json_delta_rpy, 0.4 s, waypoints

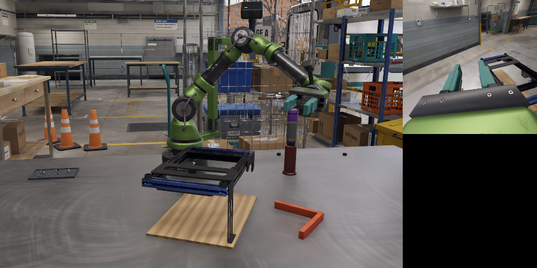R 475 -133 278, 10 -99 -11, -99 -11 9, 40. Camera 859 -1052 431, -58 78 -22, 80 60 0

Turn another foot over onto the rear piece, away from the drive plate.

{"arm": {"position": {"x": 9.9, "y": 151.9, "z": -7.8}, "rotation": {"roll": 1.5, "pitch": 2.3, "yaw": 23.1}}}
